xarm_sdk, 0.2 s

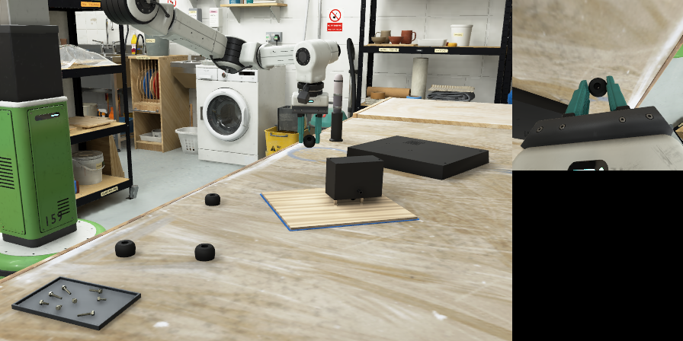R 730 230 92, -3 10 -99, -94 -35 0, 33. Base. Camera 1249 -1096 375, -44 86 -26, 89 46 0
arm.set_servo_cartesian([730.1, 229.7, 92.1, -179.9, 5.8, -69.5])
arm.set_gripper_position(303)
base.move(0.0, 0.0, 0.0)

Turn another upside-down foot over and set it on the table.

arm.set_servo_cartesian([733.2, 176.8, 95.7, -180.2, -1.5, -83.0])
arm.set_gripper_position(265)
